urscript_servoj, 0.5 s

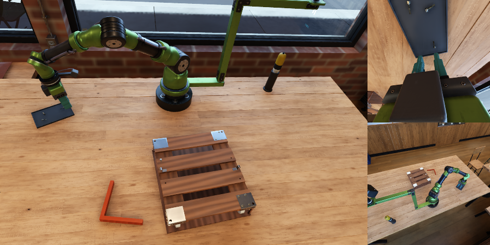R joints 56 50 -41 84 8 77 -61, 55 -462 42, -6 14 -99, -90 -44 0, 28. Camera 837 -120 778, -66 14 -74, 12 99 8
servoj([0.9773, 0.8796, -0.7151, 1.4678, 0.1373, 1.3522, -1.0578])
rq_move(179)

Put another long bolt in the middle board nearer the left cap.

servoj([0.9804, 0.9167, -0.7695, 1.4806, 0.2456, 1.2890, -1.1741])
